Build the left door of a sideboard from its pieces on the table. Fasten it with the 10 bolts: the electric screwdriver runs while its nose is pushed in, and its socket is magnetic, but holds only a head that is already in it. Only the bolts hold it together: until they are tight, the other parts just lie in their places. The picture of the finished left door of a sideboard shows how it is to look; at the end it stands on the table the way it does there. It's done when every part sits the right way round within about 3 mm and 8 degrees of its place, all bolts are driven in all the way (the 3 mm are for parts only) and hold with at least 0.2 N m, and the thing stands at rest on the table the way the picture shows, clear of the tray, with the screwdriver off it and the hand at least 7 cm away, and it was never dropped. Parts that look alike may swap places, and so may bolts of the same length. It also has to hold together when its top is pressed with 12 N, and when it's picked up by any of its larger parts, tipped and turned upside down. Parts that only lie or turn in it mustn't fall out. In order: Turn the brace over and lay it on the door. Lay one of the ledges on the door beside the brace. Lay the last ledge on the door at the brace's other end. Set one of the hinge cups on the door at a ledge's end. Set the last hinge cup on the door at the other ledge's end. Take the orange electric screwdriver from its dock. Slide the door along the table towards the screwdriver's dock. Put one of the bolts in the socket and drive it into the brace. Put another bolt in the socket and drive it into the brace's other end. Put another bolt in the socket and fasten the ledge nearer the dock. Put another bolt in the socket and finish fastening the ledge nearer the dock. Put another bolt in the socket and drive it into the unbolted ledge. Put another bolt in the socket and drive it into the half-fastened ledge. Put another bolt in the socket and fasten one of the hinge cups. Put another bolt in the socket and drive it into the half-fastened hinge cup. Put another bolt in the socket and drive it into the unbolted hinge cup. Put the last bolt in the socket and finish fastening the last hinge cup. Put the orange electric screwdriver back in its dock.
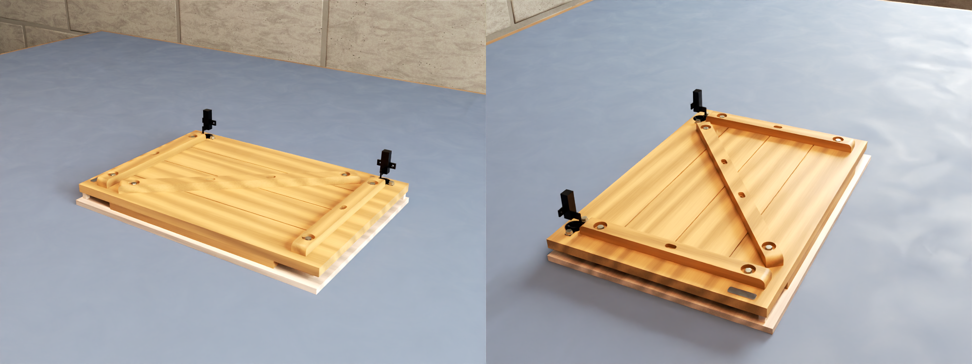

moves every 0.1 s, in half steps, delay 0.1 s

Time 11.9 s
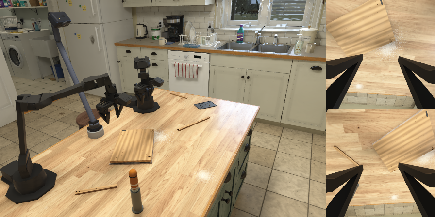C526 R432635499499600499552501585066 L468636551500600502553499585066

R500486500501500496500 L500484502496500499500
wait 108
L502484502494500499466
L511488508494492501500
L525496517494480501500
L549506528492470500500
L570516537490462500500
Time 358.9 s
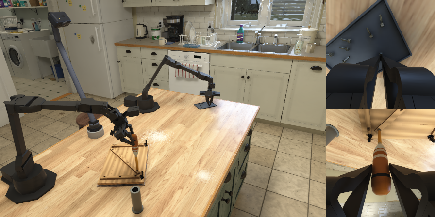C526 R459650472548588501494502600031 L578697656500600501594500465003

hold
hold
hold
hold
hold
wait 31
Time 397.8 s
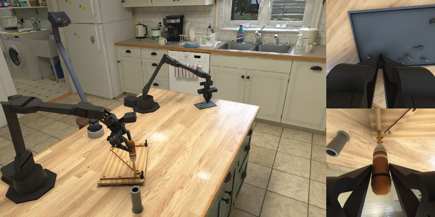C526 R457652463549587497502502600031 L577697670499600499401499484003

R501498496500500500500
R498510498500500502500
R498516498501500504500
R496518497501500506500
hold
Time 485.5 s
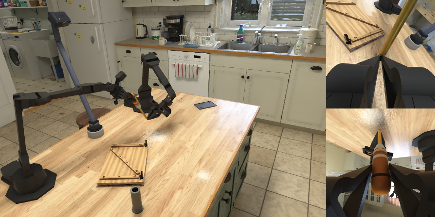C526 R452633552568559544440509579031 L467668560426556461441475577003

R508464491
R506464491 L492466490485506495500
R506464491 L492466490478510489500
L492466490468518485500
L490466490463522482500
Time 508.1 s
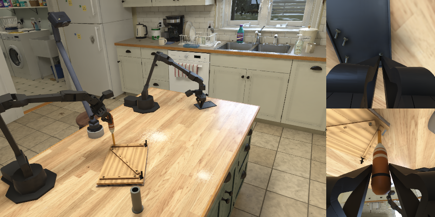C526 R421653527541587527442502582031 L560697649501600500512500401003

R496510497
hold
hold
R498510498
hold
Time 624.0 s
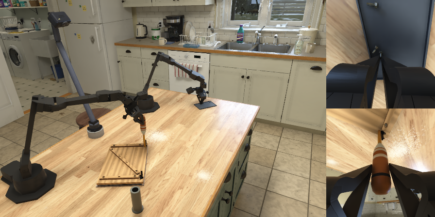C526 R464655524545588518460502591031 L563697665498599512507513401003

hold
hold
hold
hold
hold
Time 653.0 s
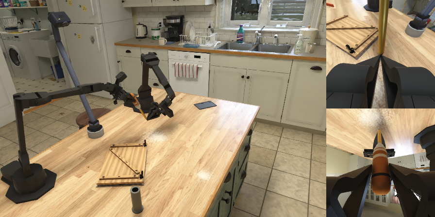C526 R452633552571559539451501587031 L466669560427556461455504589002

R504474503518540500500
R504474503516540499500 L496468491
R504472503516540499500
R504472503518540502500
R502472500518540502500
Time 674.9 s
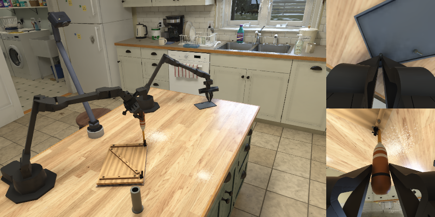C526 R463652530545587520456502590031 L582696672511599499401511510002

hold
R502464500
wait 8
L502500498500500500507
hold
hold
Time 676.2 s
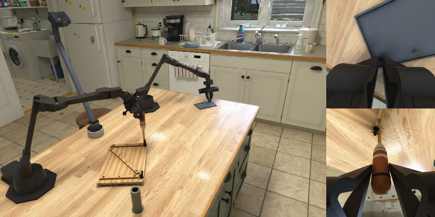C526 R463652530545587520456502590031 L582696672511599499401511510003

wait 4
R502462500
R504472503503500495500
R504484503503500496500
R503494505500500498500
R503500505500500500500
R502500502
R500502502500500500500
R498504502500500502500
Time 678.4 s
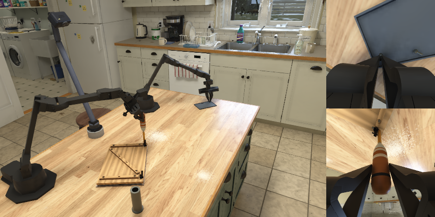C526 R464654530544587519456503590031 L582696672511599499401511510003

R498508502
hold
hold
R498508502
hold
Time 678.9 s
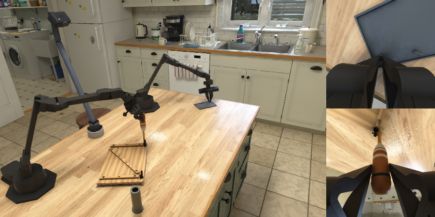C526 R464654530544587519456503590031 L582696672511599499401511510003

hold
hold
R498508502
R498506502
R500484502502500498500
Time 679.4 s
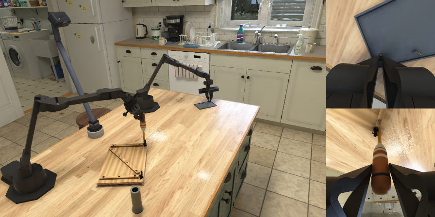C526 R464654530544587519456503590031 L582696672511599499401511510003

R500460502506500493500
R500454502506500491500
hold
R500456502
hold
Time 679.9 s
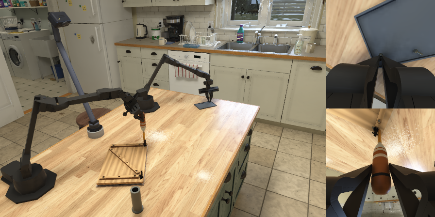C526 R464654530545587520456502590031 L582696672511599499401511510003

hold
hold
hold
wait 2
R500460502
R502476500503500495500
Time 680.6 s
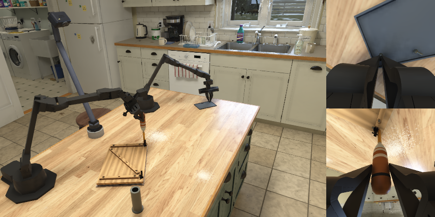C526 R464654530545587520456502590031 L582696672511599499401511510003

R502492500502500498500
R502500500500500500500
R500504500
R498508502500500502500
R498510500
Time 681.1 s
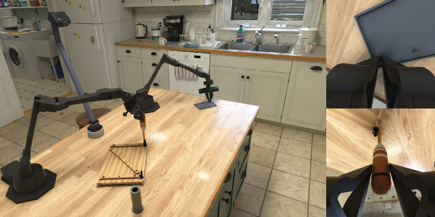C526 R464654530544587520456502590031 L582696672511599499401511510003

R498510500499500504500
hold
hold
hold
hold
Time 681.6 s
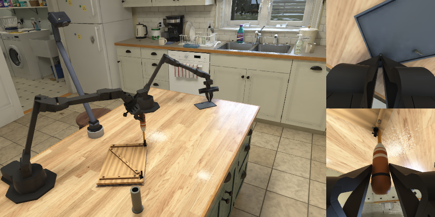C526 R464654530544588520456502590031 L582696672511599499401511510003

hold
hold
hold
hold
hold
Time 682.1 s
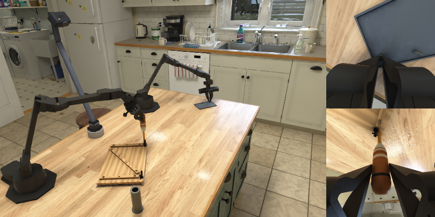C526 R464654530544588520456502590031 L582696672511599499401511510003

R496508499
hold
hold
hold
hold
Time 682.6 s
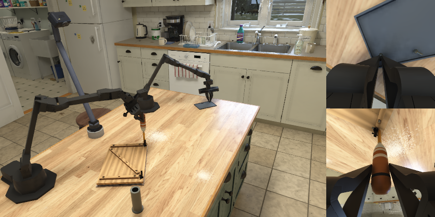C526 R464654530544588520456502590031 L582696672511599499401511510003

hold
hold
R496502499500500502500
R496476499503500496500
R496452499504500491500
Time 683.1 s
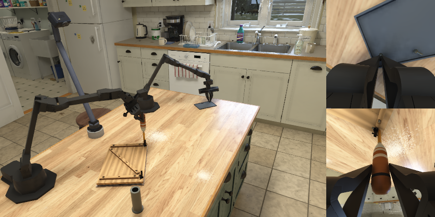C526 R464654530544588520456502590031 L582696672511599499401511510003

R496448499
R496450499
hold
hold
hold
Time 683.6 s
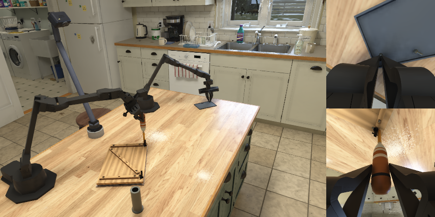C526 R464654530544587520456502590031 L582696672511599499401511510003

hold
hold
hold
hold
R498466500503500495500
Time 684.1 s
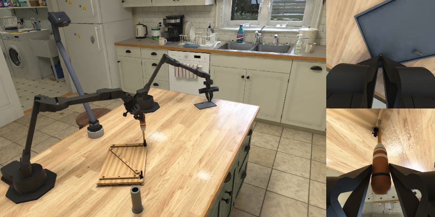C526 R464654530544587520456502590031 L582696672511599499401511510003

R496488497500500498500
R496504497500500502500
R495514497499500504500
R495518497499500506500
R495518497
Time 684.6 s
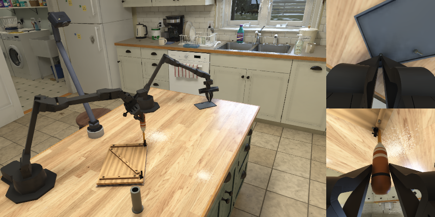C526 R464654530544587520456502590031 L582696672511599499401511510003

R495518497
R495516497497500505500
R494518499
hold
hold
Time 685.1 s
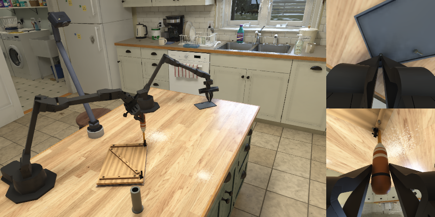C526 R464655530544588520456502590031 L582696672511599499401511510003

R494516499
hold
R494516499
hold
R496516499
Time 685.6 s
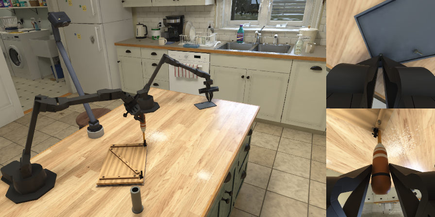C526 R464655530544588519456502590031 L582696672511599499401511510003

hold
hold
hold
hold
hold
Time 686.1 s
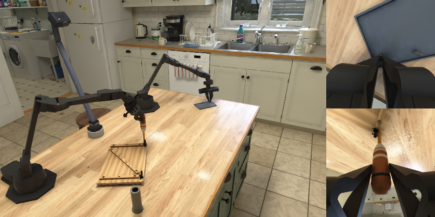C526 R464655530544588519456502590031 L582696672511599499401511510003

hold
hold
hold
hold
hold
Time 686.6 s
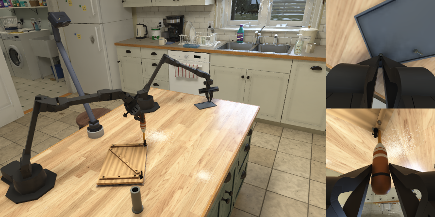C526 R464655530544588519455503589031 L582696672511599499401511510003

hold
hold
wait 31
R496508499
R496480497502500498500
R497450493506498491500
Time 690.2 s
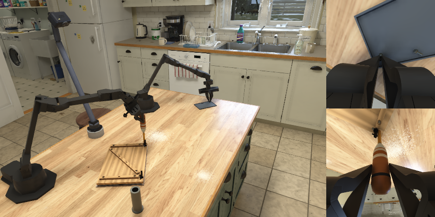C526 R464655530544588519456502590031 L582696672511599499401511510003

R502440492506498489500
R506438493507500487500
R502436498507500487500
R499434504507498487500
R502432500507500487500
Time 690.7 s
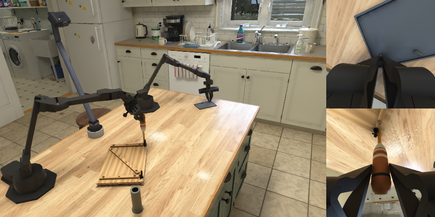C526 R464654530543588520455502589031 L582696672511599499401511510003

R505430495
R502430500
R499428504507500487500
R502426502
R504424499
R504424499
R502426498
R503428496
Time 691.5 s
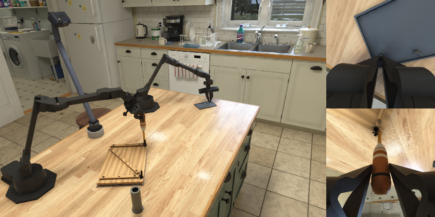C526 R464653530544588521454502589031 L582696672511599499401511510003

hold
hold
hold
hold
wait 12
R502436500
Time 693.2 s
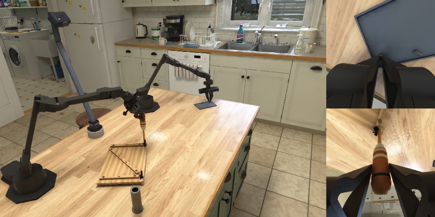C526 R464652530544588521454502589031 L582696672511599499401511510003

hold
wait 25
R502438500 L502490500500500498500
R500430500 L507458504499502494500
R500426500 L506430501495504493500
R502436500506502491500 L480424486488508498500
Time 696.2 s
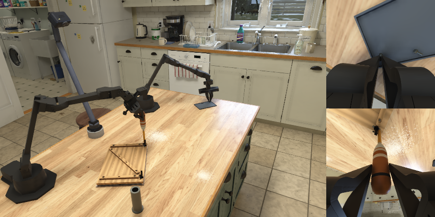C526 R464651530544587521454502589031 L581696672510599498401510511003

R504442501503502495500 L455426462482512498500
R504434501 L425438428479518502500
R502428500 L404452399476522505500
R502432502504500493500 L401458384478524508500
R497430505504498489500 L401462384478524508500
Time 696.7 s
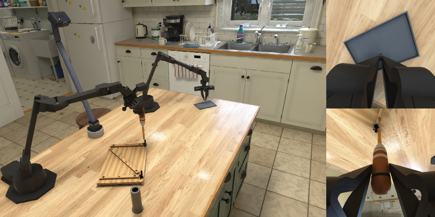C526 R464644529544588520455502589031 L567689659503599483403507521003

R487414512508496481500 L404464391478520508500
R478396518511494474500 L405466395480518510500
R470382529513492466500 L407468397480518510500
R466388536513490464500 L405470395479520512500
R464408546513488464500 L401470396479520512500
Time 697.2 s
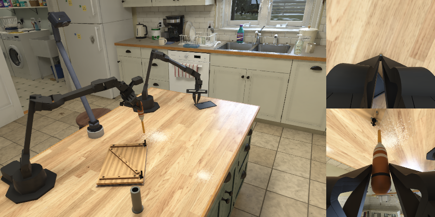C526 R461635533552582525452503588031 L547686637490595470406500534003

R465422550515488466500 L399470396479520512500
R469430553515488466500 L399472396481520512500
R471432553517488469500 L397474393481520514500
R475438552517488469500 L397474395481518514500
R476442546514490470500 L396474397482518517500
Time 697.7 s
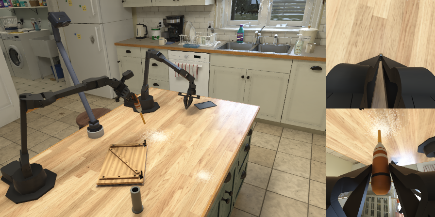C526 R456631544561571535446506584031 L527684617473588461412494547003

R478446538514490472500 L400472400482518517500
R480450529513492476500 L402474400482518519500
R484454519513492478500 L400478398483516521500
R485456511510494480500 L398480398485516522500
R489456506510494482500 L399478396487516522500
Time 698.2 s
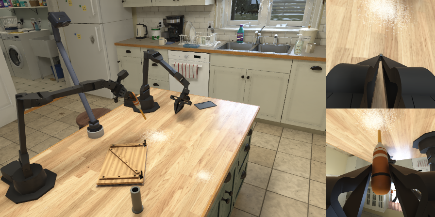C526 R453632551566563542442508581031 L507681596457579457420488559003

R489454502 L399476396487518522500
R490452500 L401472396485518522500
R490450500509498487500 L403468393485518522500
L403470395485516522500
R492446500509498487500 L402472398487516524500
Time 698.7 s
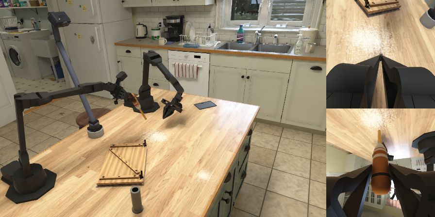C526 R452633552567560543440509580031 L486678576439567458430481569003

R492448500 L406470409487516522500
L416466422490514520500
R492448498508498489500 L434454442489510514500
R492448500 L451444459488506510500
L471450474
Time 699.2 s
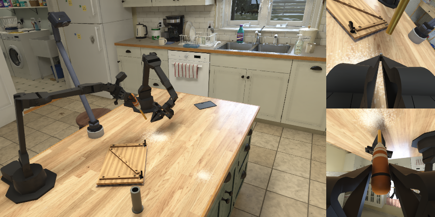C526 R452634552567560544440509579031 L470673563428557461440476576003

L486458481
L495462485
L497464487
R496448499
R498450498 L496468489
